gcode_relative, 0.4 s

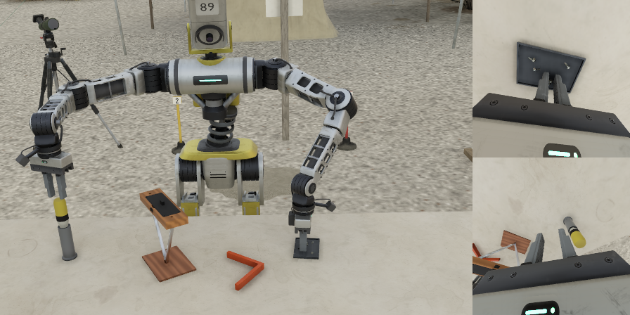R 557 -407 272, 0 0 -100, -33 -94 0, 30. L 434 296 17, 1 -1 -100, 99 -11 1, 11. Base. Camera 1914 204 922, -92 -7 -38, -5 100 -4

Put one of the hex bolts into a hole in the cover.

T2 G91 G1 X-0.2 Y-0.2 Z-1.3
